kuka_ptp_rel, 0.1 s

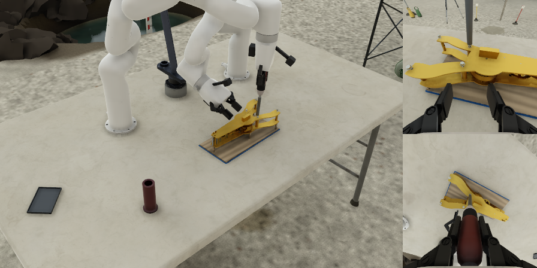R joints 31 14 15 95 -4 72 17, 453 48 260, 0 0 -100, 50 -87 0, 31. L joints 38 21 37 139 -85 75 155, 344 18 73, 85 23 -46, 26 -97 -1, 60. Camera 1324 -1012 1020, -60 53 -60, 65 76 2

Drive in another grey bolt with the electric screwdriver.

R: PTP_REL {A1 0.08, A2 -0.11, A3 0.00, A4 0.30, A5 -0.24, A6 -0.32, A7 0.17}
R: GRIP(0.0)
